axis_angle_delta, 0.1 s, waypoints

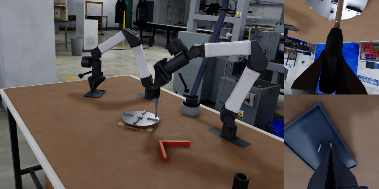R 348 -525 15, 0 0 -100, 42 -91 0, 1. L 290 31 189, 52 -58 -63, 75 66 1, 29. Camera 1032 922 531, -57 -76 -31, -81 58 6

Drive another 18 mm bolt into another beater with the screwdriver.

right position: 0.0 0.0 0.0; rotation: -0.99 0.00 0.13 0.4; gripper: 0.0
left position: -0.3 0.4 0.0; rotation: -0.74 -0.66 0.06 1.4; gripper: 1.9
